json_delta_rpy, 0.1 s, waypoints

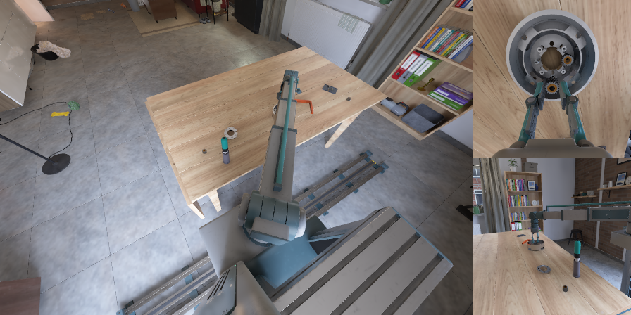R 597 -545 98, 0 0 -100, -97 24 0, 26. Base. Camera 14 136 844, 45 -26 -85, -50 -87 0

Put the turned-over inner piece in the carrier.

{"arm": {"position": {"x": 0.1, "y": 0.8, "z": -25.9}, "grip": 0.15}, "base": {"forward": -0.1, "left": -0.4, "turn_left": 0.0}}
